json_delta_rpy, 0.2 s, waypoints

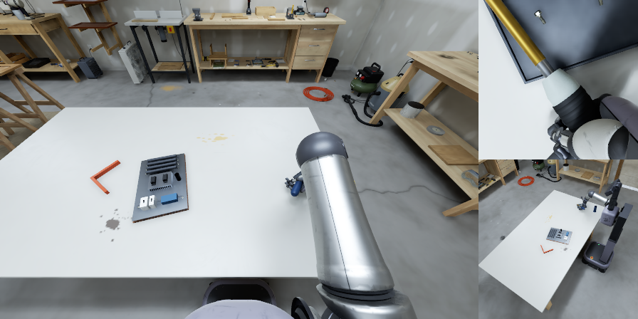R 526 -214 805, 49 81 -33, -32 -18 -93, 0, tips 14 55 98, 17 60 105, 4 32 102, -10 44 100. Base. Head 0 50. Camera 129 -2 1406, 65 0 -76, 0 -100 0

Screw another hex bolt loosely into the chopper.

{"arm": {"position": {"x": -1.7, "y": 0.1, "z": 4.4}, "rotation": {"roll": -0.1, "pitch": 0.2, "yaw": 0.1}, "thumb": {"thumb_x": 1.8, "thumb_y": 10.0, "thumb_z": -6.0}, "index": {"index_x": -0.1, "index_y": -7.9, "index_z": -1.8}, "middle": {"middle_x": 0.0, "middle_y": -2.2, "middle_z": -1.2}, "ring": {"ring_x": 0.2, "ring_y": -0.8, "ring_z": 0.6}}, "base": {"forward": 0.0, "left": -0.1, "turn_left": 0.0}}
